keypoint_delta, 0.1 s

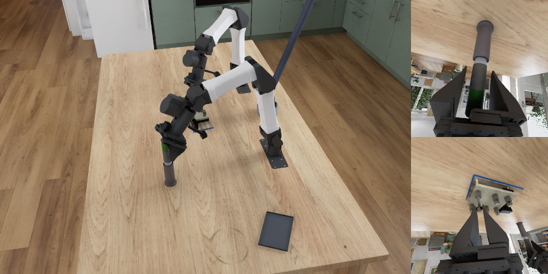R -69 976 1620, -25 91 -32, 77 -2 -64, 13. L -162 928 1132, -57 79 -22, 36 0 -93, 52. Camera 1064, -2 60 80, 100 4 0

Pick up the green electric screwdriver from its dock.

R500502500504500497497500503 L491502496500500501500500501
